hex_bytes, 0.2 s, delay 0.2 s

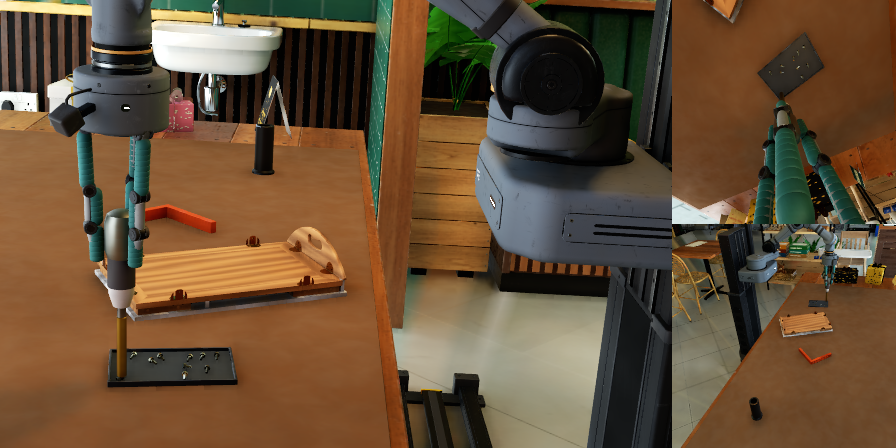R -217 366 1120, 0 100 2, 97 0 26, 37. Base. Camera 528, 2 28 96, 100 -6 0

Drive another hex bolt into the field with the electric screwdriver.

7F67ED7F27F780680CD88800800800
